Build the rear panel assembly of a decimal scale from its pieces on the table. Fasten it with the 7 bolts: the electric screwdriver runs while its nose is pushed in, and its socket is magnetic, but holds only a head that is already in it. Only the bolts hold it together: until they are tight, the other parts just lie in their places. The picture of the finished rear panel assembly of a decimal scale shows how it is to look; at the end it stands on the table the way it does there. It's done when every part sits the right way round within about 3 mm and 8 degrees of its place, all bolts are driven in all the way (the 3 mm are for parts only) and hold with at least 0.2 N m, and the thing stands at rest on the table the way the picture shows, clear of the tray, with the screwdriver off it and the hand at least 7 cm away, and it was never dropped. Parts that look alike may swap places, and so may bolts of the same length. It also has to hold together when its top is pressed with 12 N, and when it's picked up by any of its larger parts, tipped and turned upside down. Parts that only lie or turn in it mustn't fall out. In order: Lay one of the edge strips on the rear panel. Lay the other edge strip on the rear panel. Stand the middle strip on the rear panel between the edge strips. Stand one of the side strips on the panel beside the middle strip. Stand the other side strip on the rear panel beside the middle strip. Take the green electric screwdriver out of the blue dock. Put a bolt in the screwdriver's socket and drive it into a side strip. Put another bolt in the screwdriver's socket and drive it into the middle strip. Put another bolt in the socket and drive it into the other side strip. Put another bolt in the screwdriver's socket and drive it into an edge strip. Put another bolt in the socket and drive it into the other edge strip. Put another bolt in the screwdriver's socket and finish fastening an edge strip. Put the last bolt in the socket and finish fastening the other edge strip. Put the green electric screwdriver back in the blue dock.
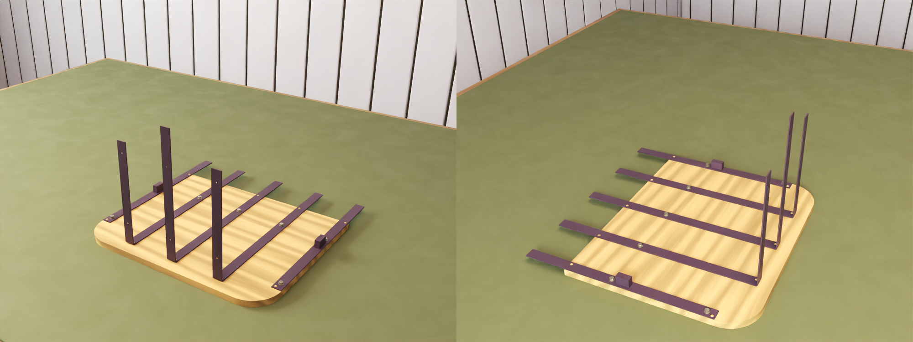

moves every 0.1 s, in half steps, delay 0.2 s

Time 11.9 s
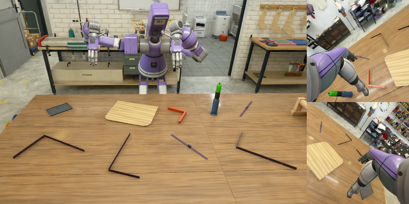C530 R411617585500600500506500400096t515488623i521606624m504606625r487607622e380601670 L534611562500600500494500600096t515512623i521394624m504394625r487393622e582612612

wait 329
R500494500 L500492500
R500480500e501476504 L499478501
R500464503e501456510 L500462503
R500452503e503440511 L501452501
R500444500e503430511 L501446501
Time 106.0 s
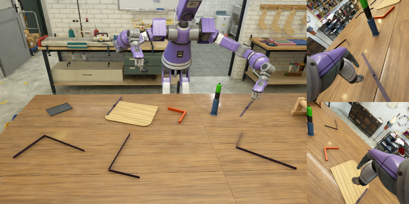C530 R482627580500600500531500405018t515524624i515570625m507543574r490540566e439613659 L675676572501600500560499580017t515476625i515430626m506457574r490460566e674617658

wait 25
L499504501
L493518507
L484534512
L480544517
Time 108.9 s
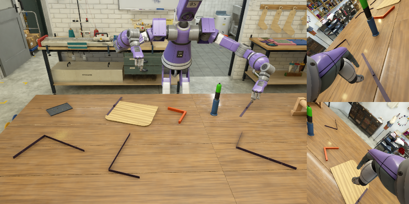C530 R482627580500600500531500405018t515524624i515570625m507543574r490540566e439613659 L675677572501600500560499580017t515476625i515430626m506457574r490460566e674617658

L480546519
L484544515
L491538508
L496532501
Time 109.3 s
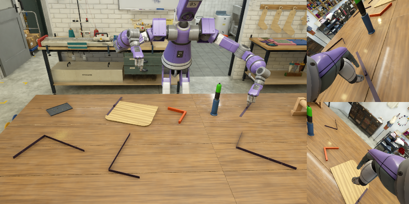C530 R482627580500600500531500405018t515524624i515570625m507543574r490540566e439613659 L671686576501600501560499580017t515476625i515430626m506457574r490460566e675620661

L496526501
L499512501
hold
hold
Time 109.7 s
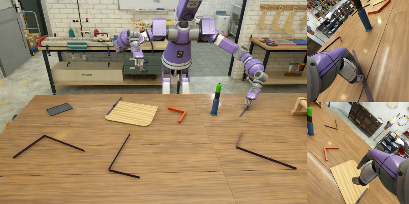C530 R482627580500600500531500405018t515524624i515570625m507543574r490540566e439613659 L670692576501600501561499580017t515476625i515430626m506457574r490460566e673623662

Lt500495500i500505500
Lt500494500i500506500
Lt500494500i500506500
Lt500495500i500506500
Lt500495500i500506500
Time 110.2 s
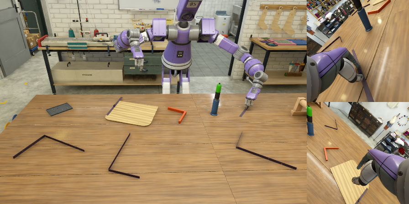C530 R482627580500600500531500405018t515524624i515570625m507543574r490540566e439613659 L670692577501600501560499580012t515472625i515434626m506457574r490460566e673624662

Lt500497500i501506500
Lt501495498i501505498
Lt501490496i502510496m500500498r500500498
Lt501484494i502514494m500500497r500500497
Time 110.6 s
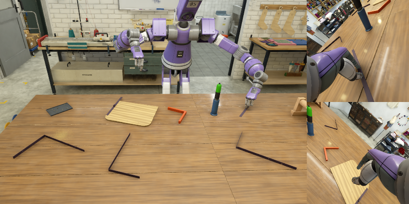C530 R482627580500600500531500405018t515524624i515570625m507543574r490540566e439613659 L670692577501600500560499580006t515469625i516439627m506457574r490460566e673623662

Lt501485495m500500497r500500497
Lm500500497r500500497
Lm500500497r500500497
Lm500500497r500500497
Lm500500497r500499497
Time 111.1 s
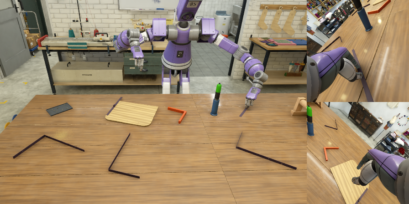C530 R482627580500600500531500405018t515524624i515570625m507543574r490540566e439613659 L670692577501600501560499580004t515467624i516440625m506457571r490460562e673624662

Lm500500497r500499497
Lm500500497r500499497
Lm500500497r500499498
Lm500500497
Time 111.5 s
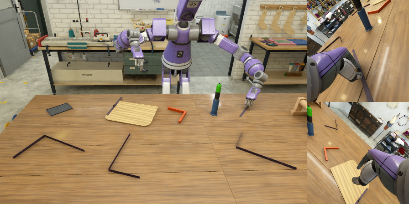C530 R482627580500600500531500405018t515524624i515570625m507543574r490540566e439613659 L670692577501600501560499580004t515467624i516440625m507456567r490459558e673624662

Lm500499498r500499499
hold
Lm500499499
hold
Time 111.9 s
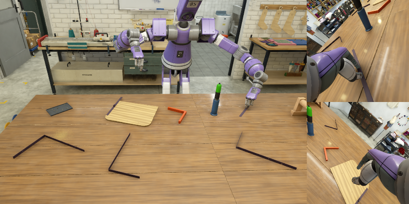C530 R482627580500600500531500405018t515524624i515570625m507543574r490540566e439613659 L670692577501600501560499580005t515467624i516440625m507455563r490457556e673624662

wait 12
Lt502486496
hold
hold
hold
hold
hold
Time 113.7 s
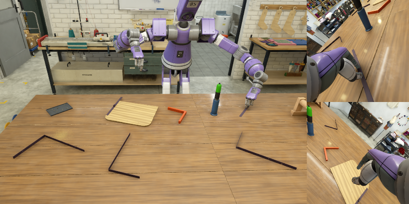C530 R482627580500600500531500405018t515524624i515570625m507543574r490540566e439613659 L670692577501600501561499580005t515467624i516440625m507455563r490457556e673624662

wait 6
L500482500
L501460499
L501434499
L500416500
L500402500e522452515
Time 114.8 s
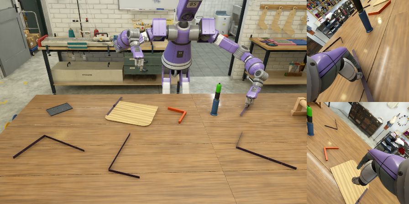C530 R482627580500600500531500405018t515524624i515570625m507543574r490540566e439613659 L670688576501600500560499580005t515467624i516440625m507455563r490457556e674622662

L499400501
L497400500
L499398499
L497398500t501486496
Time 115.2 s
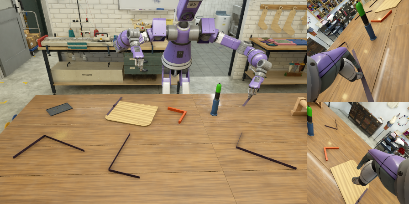C530 R482627580500600500531500405018t515524624i515570625m507543574r490540566e439613659 L670669577501600500560499580005t515467624i516440625m507455563r490457556e679613665

L496396501
L496400501
L497396500
L497398500
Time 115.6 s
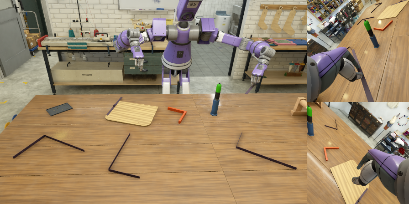C530 R482627580500600500531500405018t515524624i515570625m507543574r490540566e439613659 L669647577501600500560499580005t515467624i516440625m507455563r490457556e680606665

L496400501e496472479
L480408505
L459414509
L433436514
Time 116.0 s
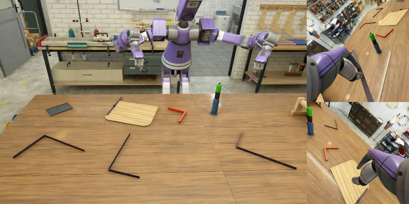C530 R482627580500600500531500405018t515524624i515570625m507543574r490540566e439613659 L668625577501600500560499580005t515467624i516440625m507455563r490457556e680601662

L415464518
L405486522
L402496522
L399500522e500500497
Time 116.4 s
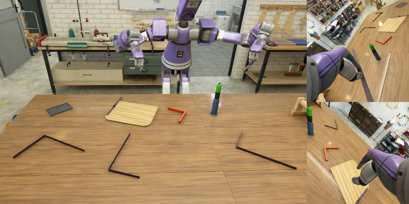C530 R482627580500600500531500405018t515524624i515570625m507543574r490540566e439613659 L655611580501600500560499580005t515467624i516440625m507455563r490457556e679598660

L399502522
L399506522
L403512521
L415534518
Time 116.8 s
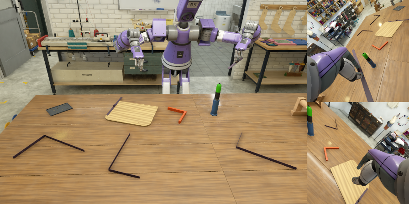C530 R482627580500600500531500405018t515524624i515570625m507543574r490540566e439614659 L634611584501600500560499580005t515467624i516440625m507455563r490457556e679598659

L428558517
L449572513
L470572507
L486562503
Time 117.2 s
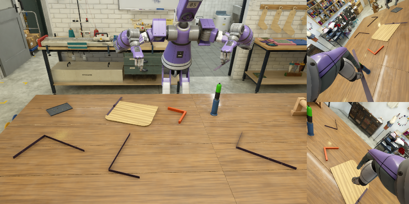C530 R482627580500600500531500405018t515524624i515570625m507543574r490540566e439613659 L615618589501600500560499580005t515467624i516440625m507455563r490457556e677602655

L493544501
L497522500
L499508501
Li502513496
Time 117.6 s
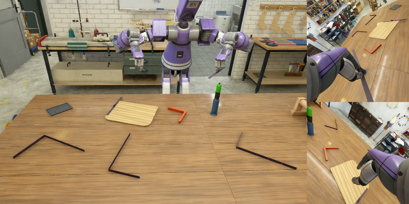C530 R482627580500600500531500405018t515524624i515570625m507543574r490540566e439613659 L611631589501600500560499580005t515467624i516440625m507455563r490457556e677606656

hold
hold
Li502514495
hold
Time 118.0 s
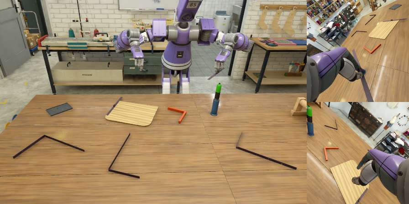C530 R482627580500600500531500405018t515524624i515570625m507543574r490540566e439613659 L611632590501600500560499580005t515467624i515440625m507455562r490457556e677607657

hold
B502497498
B504493495
B507488491
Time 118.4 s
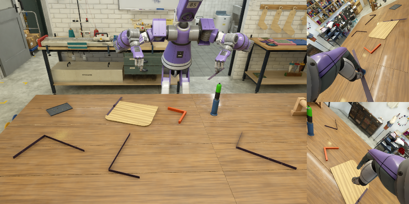C530 R482627580500600500531500405018t515524624i515570625m507543574r490540566e439613659 L611632590501600500560499580005t515467624i516440625m507455562r490457556e677607657

B510482487
B513478484
B516474481
R499500499 B518470478
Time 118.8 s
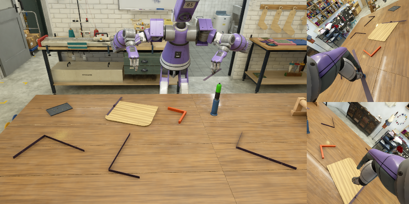C530 R472627579500600500528500404018t515524624i515570625m507543574r490540566e433613659 L601632584501600500563500578005t515467624i516440625m507455562r490457556e671607651

B519467476
B520465474
B521463473
B522462473
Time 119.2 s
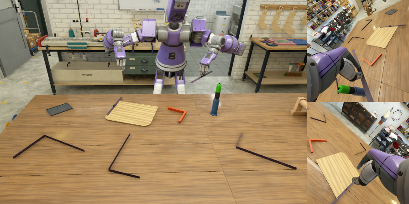C530 R451627577500600500522500402018t515524624i515570625m507543574r490540566e418613659 L581632573501600500568499574005t515467624i516440625m507455562r490457556e656607636

B522462473
B522462472
B520464474
B520466475
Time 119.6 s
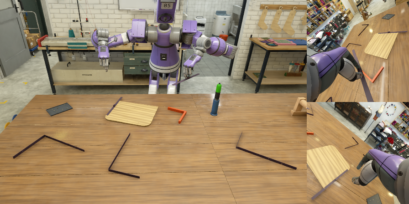C530 R425627576500600500514500401018t515524624i515570625m507543574r490540566e399613660 L554632562501600500573499568005t515467624i516440625m507455562r490457556e634607618

B518469477
B516472480
L503500500 B514475482
B512481486
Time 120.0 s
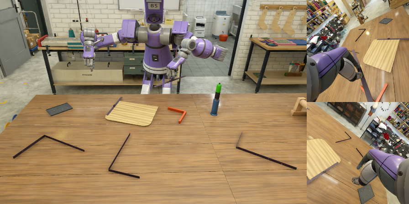C530 R402627577500600500506500400018t515524624i515570625m507543574r490540566e382613663 L530632553501600500578499562005t515467624i516440625m507455562r490457556e613607603

B509485489
B506490493
B503495496
hold
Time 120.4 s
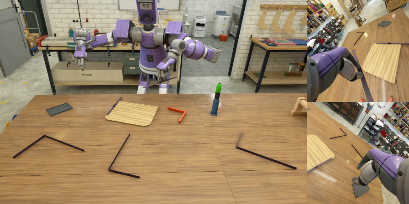C530 R390627578500600500503500400018t515524624i515570625m507543574r490540566e372613665 L516632550501600500581499559005t515467624i516440625m507455562r490457556e600607595

hold
hold
hold
hold
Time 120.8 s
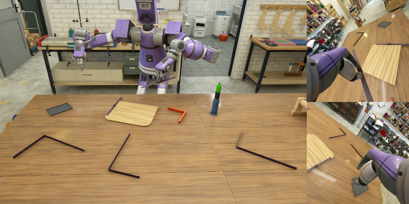C530 R389627578500600500502500400018t515524624i515570625m507543574r490540566e371613666 L515632549501600500581499559005t515467624i516440625m507455562r490457556e598607594

hold
hold
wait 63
Le503490500
Le508474503
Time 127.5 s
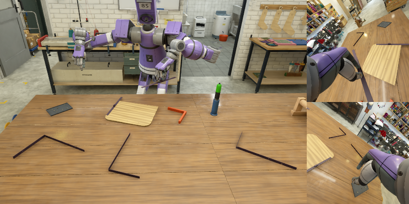C530 R389627578500600500502500400018t515524624i515570625m507543574r490540566e371613666 L515632549501600500581499559005t515467624i516440625m507455562r490457556e598607594

Le510464504
Le510462504
Le507464504
Le507466504
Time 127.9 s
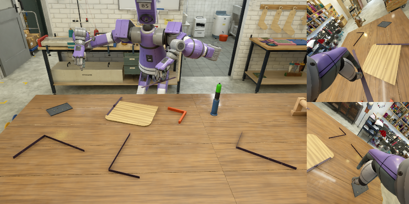C530 R389627578500600500502500400018t515524624i515570625m507543574r490540566e371613666 L515632549501600500581499559005t515467624i516440625m507455562r490457556e599602595

Le506464506
Le504468504
Le503468503
Le503472503
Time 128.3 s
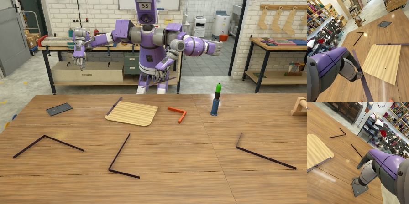C530 R389627578500600500502500400018t515524624i515570625m507543574r490540566e371613666 L515632549501600500581499559005t515467624i516440625m507455562r490457556e601595596

Le501470504
Re500498500 Le500470503
hold
hold
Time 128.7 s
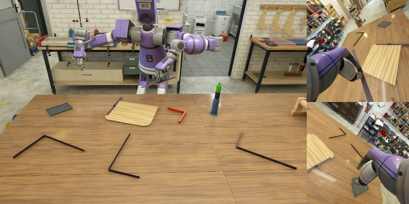C530 R389626578500600500502500400018t515524624i515570625m507543574r490540566e371613666 L515632549501600500581500559005t515467624i516440625m507455562r490457556e601588596

hold
hold
hold
hold
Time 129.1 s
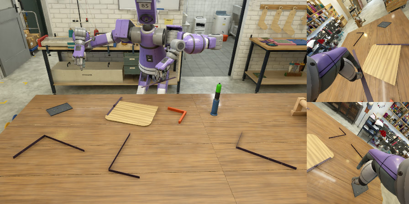C530 R389627578500600500502500400018t515524624i515570625m507543574r490540566e371613666 L515632549501600500581500559005t515467624i516440625m507455562r490457556e601586597

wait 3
Rt500501500 Lt501487496i502513496
R510508493501500499500i500499500 L499508501500506500500t501489497i502511497
R524518485503502497500 L496520504500512500500t501490497i502510497
R539528474504504493500 L493534504500522500500t501491497i502509497
R549534467506504492500 L491542506500530500500t501492497i501509497
R551538467506504492500 L491548506500534500500t501492498e493508490
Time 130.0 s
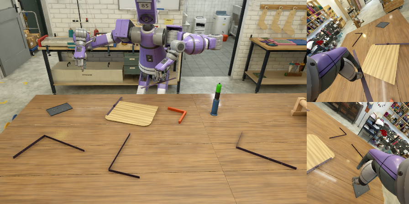C530 R391628577501600501502501400017t515525624i515569625m507543574r490540566e371615663 L515634550501600500583499555005t515467624i516439626m507455562r490457556e601587596

R554538467507506490500 L490550507500536500500i501508498
R550536468509506492500 L491548506499536501500t501492498i501507498m500500501
R546534470507504493500 L491548506501538501500
R539530474507502493500 L490544504500538500500t501493498r500500501
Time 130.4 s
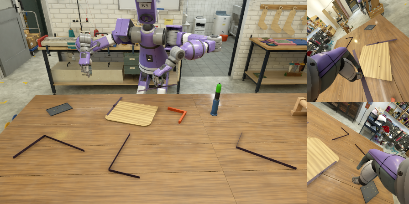C530 R402636570508600506498506400016t515525624i515569625m507543574r490540566e375622653 L513644551501600500594499534005t515468624i516440625m507455562r490457556e599589594

R534528478506502492500 L490542504500538500500
R529524481506504492500 L493540504500538500500
R527522482507502493500 L493538501500538500500m500500501
R523518486506502494500 L494536500500536500500
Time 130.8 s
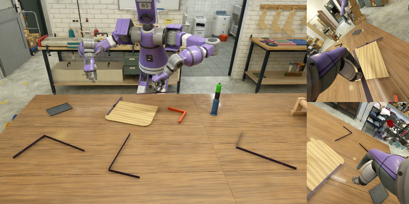C530 R411643565514598511496512401016t515525624i515569625m507543574r490540566e380627645 L511653552501600500600499506005t515467624i516439626m507455563r490457556e596593590

R519516488506502494500 L493536501500538500500e474514476
R514512489506500494500 L493534501500538500500
R511510492507500496500 L494530500500536500500
R511510495507500496500 L496530499500536500500
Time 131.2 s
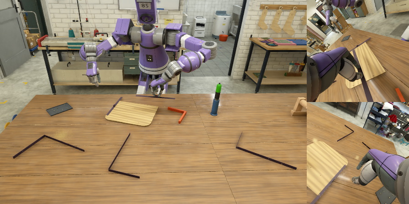C530 R416647561519597516495517402016t515525624i515569625m507543574r490540566e383630640 L510662552500600500598500478005t515467624i516439626m507455564r490457557e590597585

R513512496506500494500 L496530499500536500500
R516512493506500494500 L494528500500538500500
R519514493506502494500 L494524500499538499500e462510478
R524516493504502496500 L496522499499538499500
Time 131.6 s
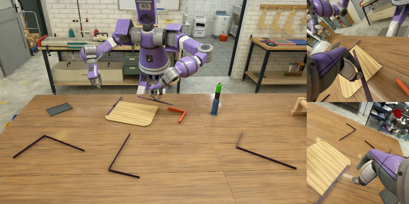C530 R419649560522595520496522402016t515525624i515569625m507543574r490540566e385631637 L509668552500600500588500453005t515467624i516439626m507455564r490457557e584601580

R527518493504500496500 L496520499500538500500
R530520493506500497500 L496518501500536500500
R535520494506502497500 L496514501500536500500
R541522494504502496500 L497514500500538500500
